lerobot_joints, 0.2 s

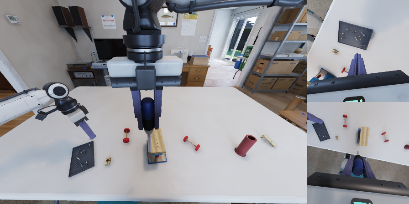R joints 136 9 -102 90 -45 89 71, 360 13 296, 0 -1 -100, 6 -100 1, 30. L joints 80 57 -77 88 95 -89 -10, 501 309 73, -1 -20 -98, 63 76 -16, 2. Torso joints 266. Base. Camera 160 0 496, 84 0 -54, 0 -100 0
{"right_j1.pos": 136.1, "right_j2.pos": 9.0, "right_j3.pos": -102.2, "right_j4.pos": 89.6, "right_j5.pos": -44.7, "right_j6.pos": 88.7, "right_j7.pos": 71.5, "right_grip.pos": 24, "left_j1.pos": 80.3, "left_j2.pos": 57.2, "left_j3.pos": -77.0, "left_j4.pos": 87.6, "left_j5.pos": 94.8, "left_j6.pos": -89.2, "left_j7.pos": -9.6, "left_grip.pos": 1, "t1.pos": 266.0, "forward.pos": 0.0, "left.pos": 0.0, "turn_left.pos": 0.0}

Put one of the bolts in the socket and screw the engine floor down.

{"right_j1.pos": 138.2, "right_j2.pos": 8.4, "right_j3.pos": -104.7, "right_j4.pos": 89.5, "right_j5.pos": -42.3, "right_j6.pos": 87.1, "right_j7.pos": 84.4, "right_grip.pos": 0, "left_j1.pos": 79.5, "left_j2.pos": 56.8, "left_j3.pos": -74.7, "left_j4.pos": 82.9, "left_j5.pos": 101.1, "left_j6.pos": -86.9, "left_j7.pos": 0.6, "left_grip.pos": 0, "t1.pos": 267.0, "forward.pos": -0.1, "left.pos": 0.0, "turn_left.pos": 0.0}
